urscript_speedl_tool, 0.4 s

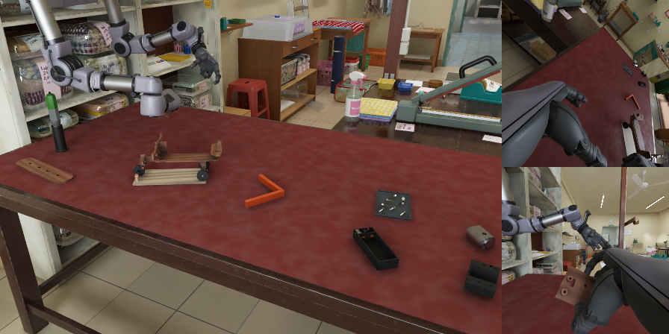R -337 483 1560, -30 65 70, 58 -46 67, 32, tips 15 14 112, 24 78 112, 5 45 63, -12 43 56, -28 40 51. L -192 395 1734, -19 38 -91, -84 -54 -5, 96, tips 15 10 124, 26 -103 125, 5 -104 125, -11 -40 66, -27 -37 60. Base. Camera 1391, 0 43 90, 100 1 0

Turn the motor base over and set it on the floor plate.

speedl(in_tool([-0.025, 0.216, -0.032, -0.59, 0.47, 0.39]), a=5) # right
rq_move(210) # right
set_thumb([0.000, 0.000, 0.000]) # right
set_index([0.000, 0.000, 0.000]) # right
set_middle([0.000, 0.000, 0.000]) # right
set_ring([0.000, 0.000, 0.000]) # right
set_little([0.000, 0.000, 0.000]) # right
speedl(in_tool([-0.046, 0.051, 0.130, -0.32, 0.98, -0.48]), a=5) # left
rq_move(0) # left
set_thumb([0.000, 0.000, 0.000]) # left
set_index([0.000, 0.000, 0.000]) # left
set_middle([0.000, 0.000, 0.000]) # left
set_ring([0.000, 0.000, 0.000]) # left
set_little([0.000, 0.000, 0.000]) # left
set_base([0.000, 0.000, 0.000])
